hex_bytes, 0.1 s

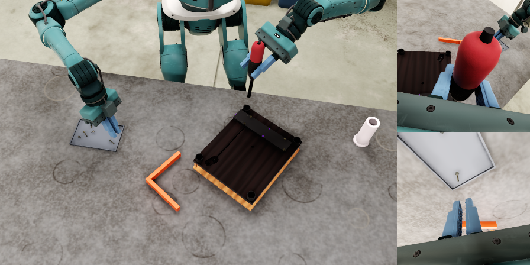R -245 1002 646, 26 93 -26, 53 9 84, 8. L 141 816 727, -70 50 -51, -59 -1 81, 34. Base. Camera 1830, 0 84 54, 100 0 0

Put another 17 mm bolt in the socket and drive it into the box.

8557DD8507EE7FA8ADEB4800800800800800800E8B800800800
